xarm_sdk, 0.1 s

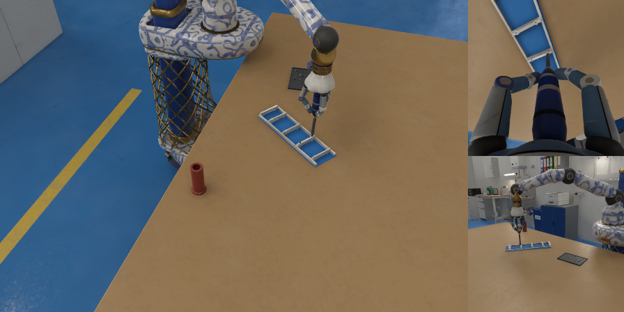R 546 -414 143, 2 -5 -100, 100 3 2, 20, tips 0 -17 145, 23 11 145, -8 8 145. Base. Camera 671 -1555 1056, -24 67 -71, 94 33 -1
arm.set_servo_cartesian([545.8, -413.5, 143.2, 179.0, 2.7, 91.4])
arm.set_gripper_position(119)
arm.move_thumb(0.0, -16.9, 144.8)
arm.move_index(22.7, 10.6, 145.4)
arm.move_middle(-8.5, 8.3, 144.8)
base.move(0.0, 0.0, 0.0)

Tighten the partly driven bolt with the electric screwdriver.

arm.set_servo_cartesian([545.5, -413.2, 144.2, 179.0, 2.7, 91.4])
arm.set_gripper_position(109)
arm.move_thumb(0.0, 10.3, 127.3)
arm.move_index(-13.5, -12.1, 118.4)
arm.move_middle(21.3, -9.5, 116.9)
